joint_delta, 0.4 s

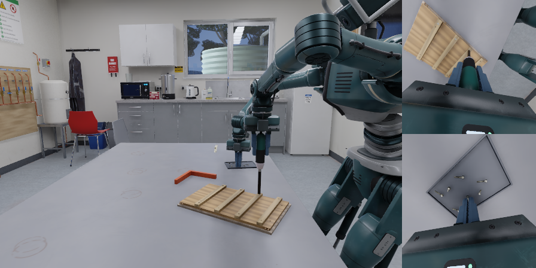R joints 81 50 -118 95 -100 56 156, 434 -281 15, 0 0 -100, -96 29 0, 2. L joints 103 28 -114 112 -86 69 -10, 390 86 177, 0 0 -100, -100 1 0, 30. Torso joints 419. Base. Camera 529 948 404, 7 -98 -19, -100 -7 -1

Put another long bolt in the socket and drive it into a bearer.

R499499500498501499499498 L494502498501495492499470 B500500500
